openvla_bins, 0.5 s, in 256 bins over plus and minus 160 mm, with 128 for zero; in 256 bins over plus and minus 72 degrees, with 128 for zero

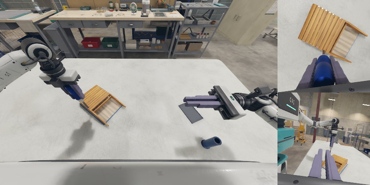R 193 36 361, -100 0 0, 0 -79 62, 10. L -331 21 505, -1 62 79, 100 1 0, 37. Base. Head 0 52. Camera 611, 0 -62 -79

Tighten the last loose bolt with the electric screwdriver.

128 128 128 128 128 128 20 128 129 128 128 176 189 0 128 128 128 128 128
